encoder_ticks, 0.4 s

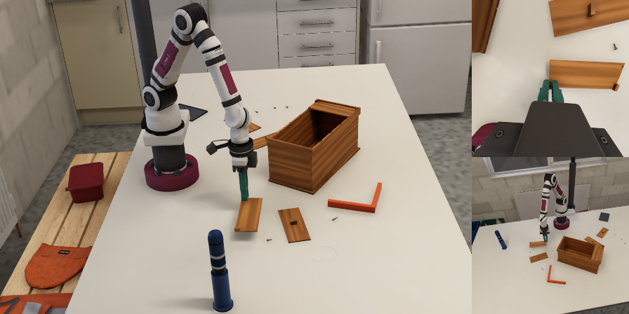R joints 38 28 128 -7 27 -37, 242 -193 51, 0 -1 -100, -12 -99 1, 6. Camera 363 -1603 975, -8 87 -49, 100 5 -8
2484,2372,3508,1965,2350,1622,6

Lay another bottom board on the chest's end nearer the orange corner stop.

2396,2224,3477,1914,2563,1449,0
